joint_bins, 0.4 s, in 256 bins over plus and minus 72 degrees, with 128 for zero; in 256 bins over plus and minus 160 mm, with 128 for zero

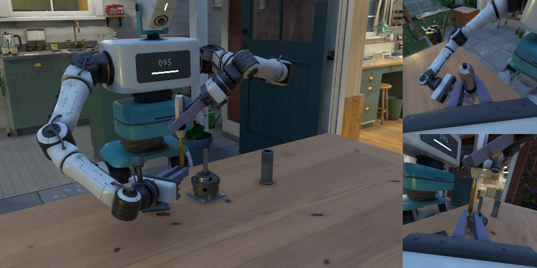R joints 54 34 -69 56 -32 99 -108, 410 -96 105, -52 85 -7, 85 52 0, 17. L joints 85 19 -76 85 -55 73 123, 395 -106 243, -38 -66 -64, -87 50 0, 30. Torso joints 306. Base. Camera 1305 -593 540, -81 51 -30, 54 84 -1

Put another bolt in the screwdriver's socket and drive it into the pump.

129 128 128 125 128 130 128 108 128 128 128 126 129 129 127 1 128 128 128 128
